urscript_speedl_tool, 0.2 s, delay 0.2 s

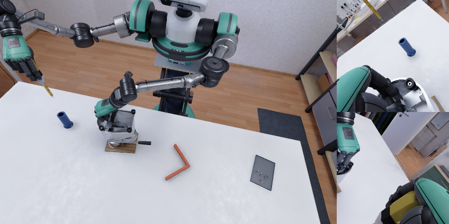R -467 482 519, 5 99 -13, 43 -14 -89, 26, tips 15 24 124, 23 65 125, 6 65 125, -10 43 56, -22 42 51. L -216 644 448, 0 100 0, 100 0 -3, 4, tips 15 -36 125, 24 -55 126, 7 -56 125, -10 -42 56, -22 -42 51. Base. Camera 851, 4 80 60, 100 -5 0

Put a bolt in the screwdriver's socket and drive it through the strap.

speedl(in_tool([0.000, 0.000, 0.000, 0.00, 0.00, 0.00]), a=5) # right
rq_move(224) # right
set_thumb([0.007, 0.000, 0.000]) # right
set_index([0.000, 0.000, 0.000]) # right
set_middle([0.000, 0.000, 0.000]) # right
set_ring([0.000, 0.000, 0.000]) # right
set_little([0.000, 0.000, 0.000]) # right
speedl(in_tool([0.000, 0.000, 0.000, 0.00, 0.00, 0.00]), a=5) # left
rq_move(255) # left
set_thumb([0.000, 0.000, 0.000]) # left
set_index([0.000, 0.000, 0.000]) # left
set_middle([0.000, 0.000, 0.000]) # left
set_ring([0.000, 0.000, 0.000]) # left
set_little([0.000, 0.000, 0.000]) # left
set_base([0.000, 0.000, 0.00])
